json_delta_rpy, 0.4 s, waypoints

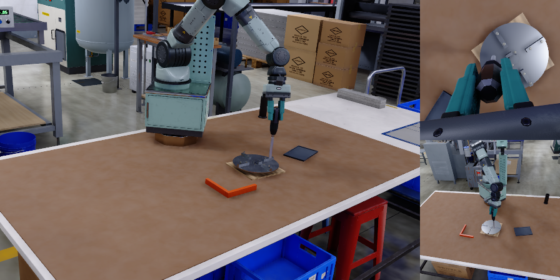R 259 406 220, 27 6 -96, 23 -97 0, 29. Camera 1976 261 739, -94 -5 -35, -8 99 7

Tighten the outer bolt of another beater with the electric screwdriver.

{"arm": {"position": {"x": 43.8, "y": -7.5, "z": -1.7}, "rotation": {"roll": 0.1, "pitch": -0.1, "yaw": 0.0}, "grip": 0.00}}
